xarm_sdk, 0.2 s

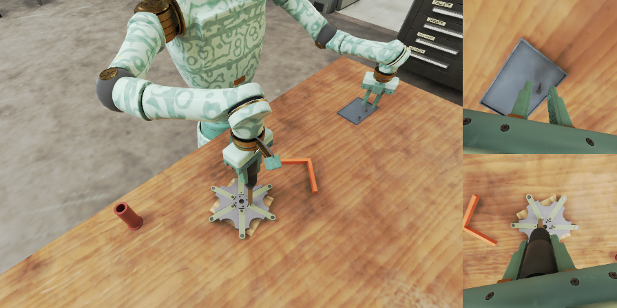R 559 -307 213, 3 0 -100, 10 -100 0, 35. L 543 353 37, -1 0 -100, 92 39 -1, 25. Base. Camera 806 -522 712, -51 34 -79, 63 77 -7
right.set_servo_cartesian([559.0, -306.7, 213.3, -180.0, -1.7, 5.5])
right.set_gripper_position(271)
left.set_servo_cartesian([542.6, 353.3, 37.4, -179.6, -0.2, 113.1])
left.set_gripper_position(193)
base.move(0.0, 0.0, 0.0)

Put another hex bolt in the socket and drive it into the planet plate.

right.set_servo_cartesian([558.8, -306.7, 214.6, -180.0, -1.7, 5.6])
right.set_gripper_position(195)
left.set_servo_cartesian([543.1, 352.8, 35.8, -179.8, -0.2, 113.0])
